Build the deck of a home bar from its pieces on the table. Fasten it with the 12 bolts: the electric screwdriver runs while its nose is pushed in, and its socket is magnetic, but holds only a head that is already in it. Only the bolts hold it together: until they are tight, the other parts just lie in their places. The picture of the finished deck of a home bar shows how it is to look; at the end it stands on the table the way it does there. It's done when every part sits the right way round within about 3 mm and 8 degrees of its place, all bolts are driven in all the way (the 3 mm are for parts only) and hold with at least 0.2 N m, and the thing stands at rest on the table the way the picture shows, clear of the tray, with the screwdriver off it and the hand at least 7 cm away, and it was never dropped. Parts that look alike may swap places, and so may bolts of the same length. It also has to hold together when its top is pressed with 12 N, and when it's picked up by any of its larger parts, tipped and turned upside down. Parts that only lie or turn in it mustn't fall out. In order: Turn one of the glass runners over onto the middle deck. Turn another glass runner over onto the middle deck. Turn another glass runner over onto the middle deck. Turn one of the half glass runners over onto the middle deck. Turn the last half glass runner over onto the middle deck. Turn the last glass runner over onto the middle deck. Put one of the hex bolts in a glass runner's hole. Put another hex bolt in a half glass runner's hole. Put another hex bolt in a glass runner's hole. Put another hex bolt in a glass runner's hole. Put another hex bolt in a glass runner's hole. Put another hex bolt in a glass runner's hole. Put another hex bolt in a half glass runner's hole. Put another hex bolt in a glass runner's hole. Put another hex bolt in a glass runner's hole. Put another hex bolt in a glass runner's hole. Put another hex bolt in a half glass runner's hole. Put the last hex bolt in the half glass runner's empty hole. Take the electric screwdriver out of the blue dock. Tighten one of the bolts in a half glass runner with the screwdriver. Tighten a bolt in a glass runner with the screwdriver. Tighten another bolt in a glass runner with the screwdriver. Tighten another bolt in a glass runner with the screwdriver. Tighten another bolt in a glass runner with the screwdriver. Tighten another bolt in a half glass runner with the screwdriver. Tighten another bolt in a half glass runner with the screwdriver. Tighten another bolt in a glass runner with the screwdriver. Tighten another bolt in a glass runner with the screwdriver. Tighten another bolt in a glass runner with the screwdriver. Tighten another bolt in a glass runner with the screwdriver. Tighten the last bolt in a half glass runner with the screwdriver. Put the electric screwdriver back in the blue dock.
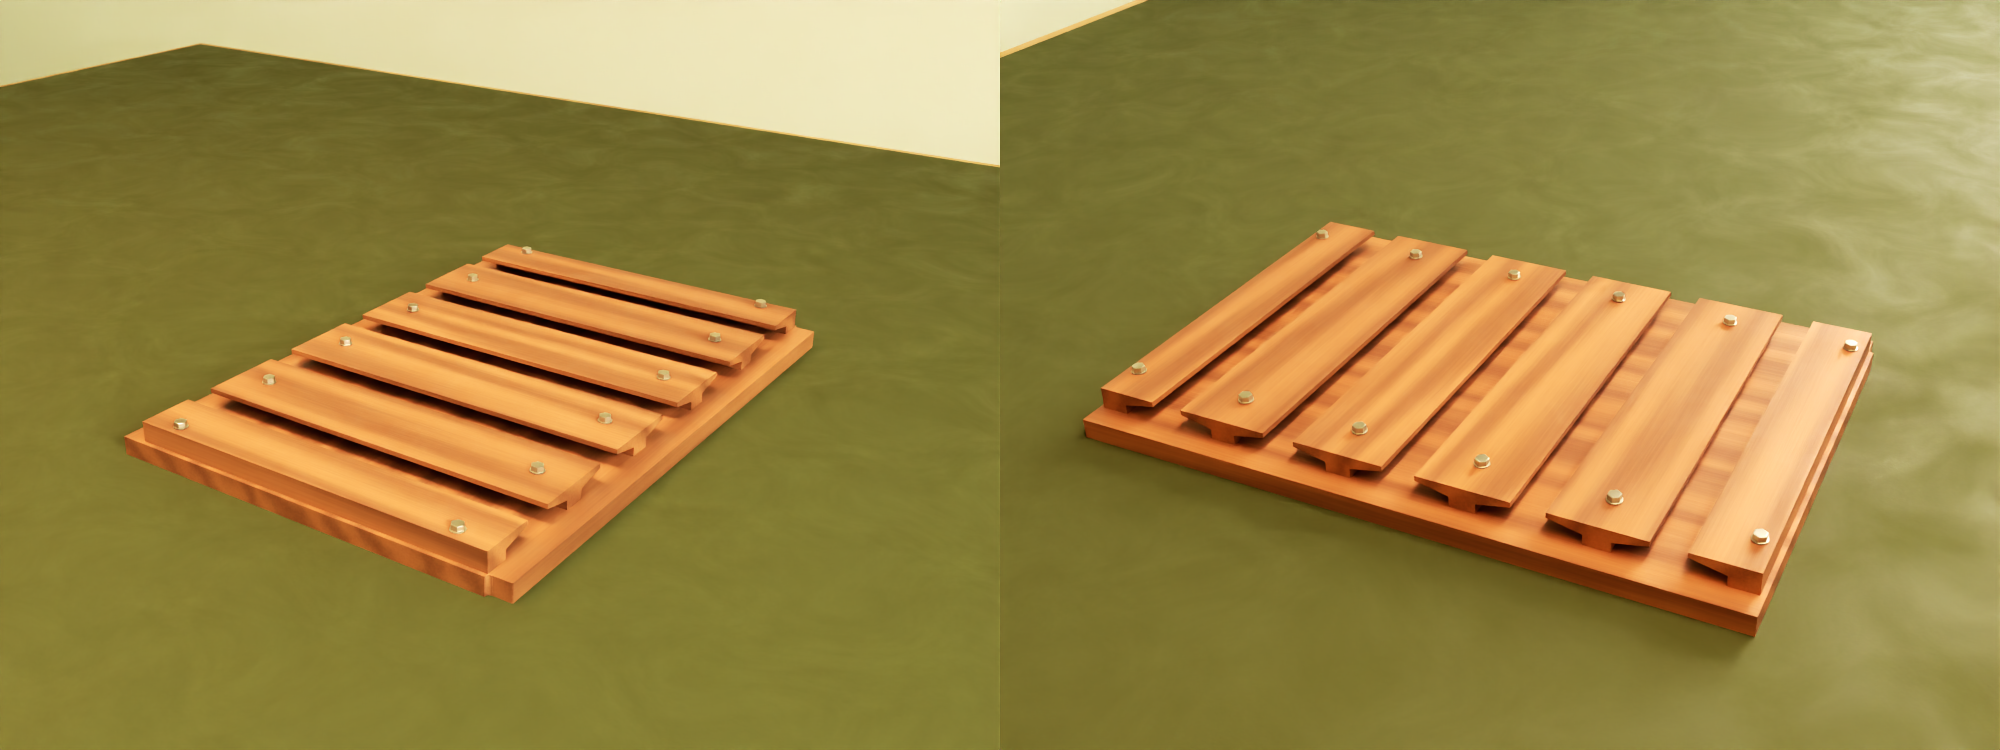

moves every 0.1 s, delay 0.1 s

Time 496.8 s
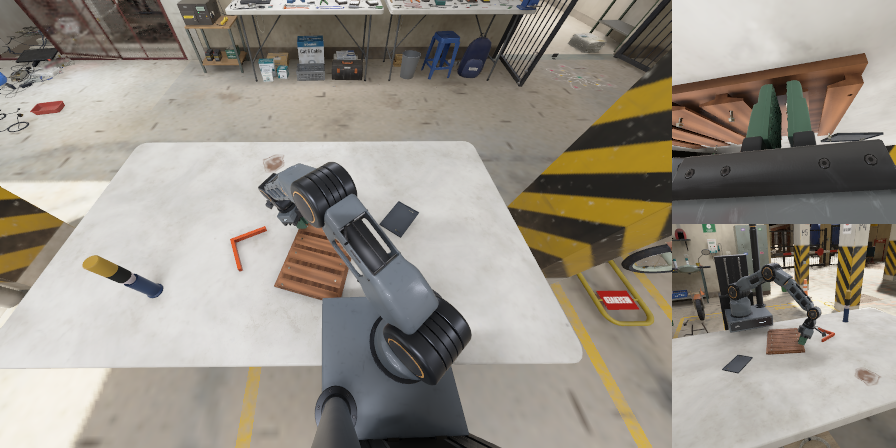C557 R468680360536593490526500597010e494583313

hold
hold
hold
hold
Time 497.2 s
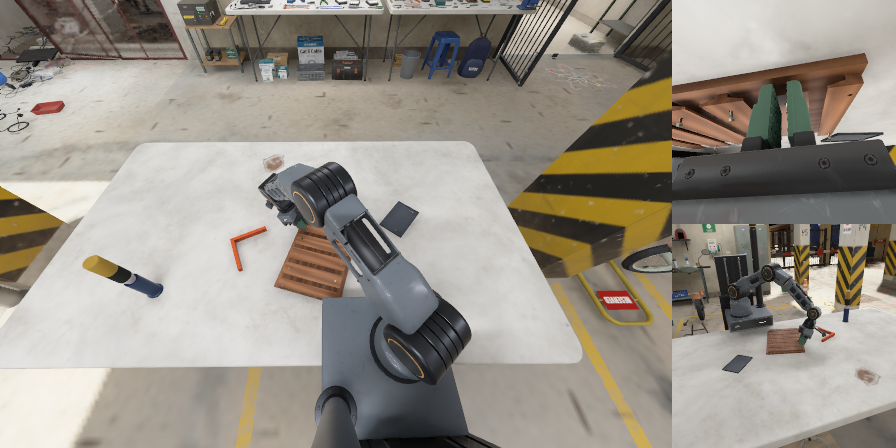C557 R468680360536593490526500597010e494583313

hold
hold
hold
hold
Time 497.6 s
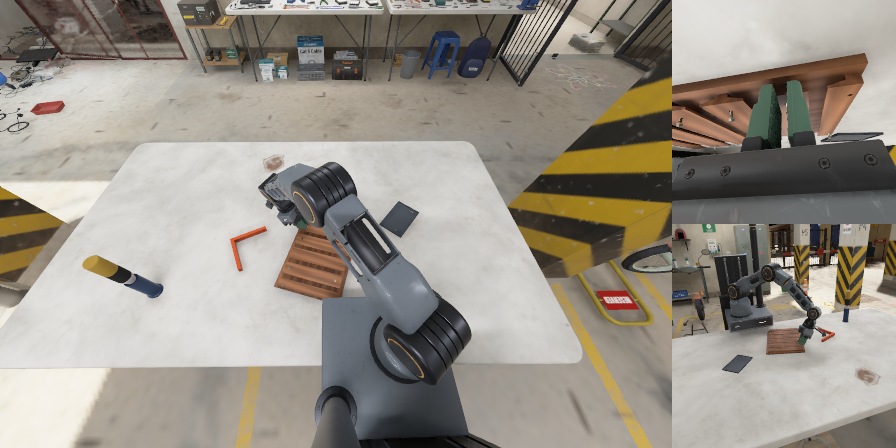C557 R468680360536593490526500597010e494583313

hold
hold
hold
hold
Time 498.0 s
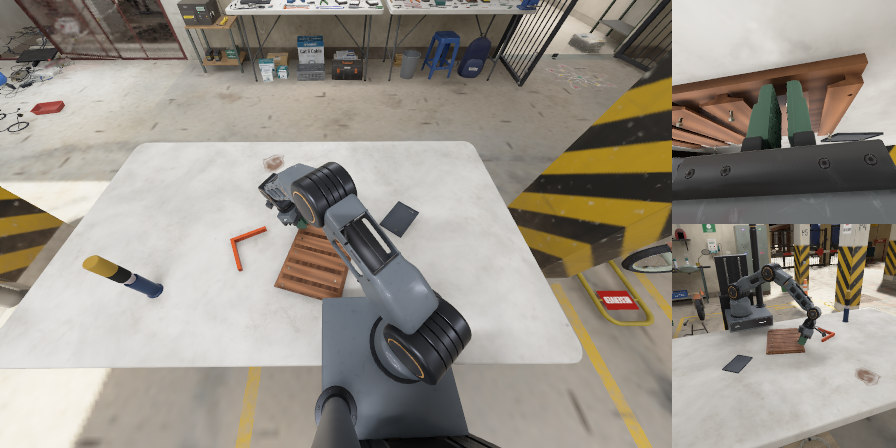C557 R468680360536593490526500597010e494583313

hold
hold
hold
hold
